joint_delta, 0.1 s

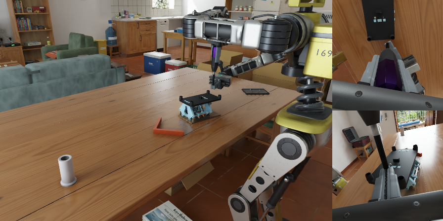R joints 51 38 -81 69 -22 68 -114, 423 -62 127, -22 97 -12, 98 22 0, 2. L joints 91 4 -83 84 -89 98 -41, 421 -52 270, 1 1 -100, 86 -51 0, 32. Torso joints 438. Base. Camera -271 1029 520, 63 -67 -38, -73 -69 1

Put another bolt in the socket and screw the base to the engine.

R500500500500500500500515 L501500501501500500501490 B500500500
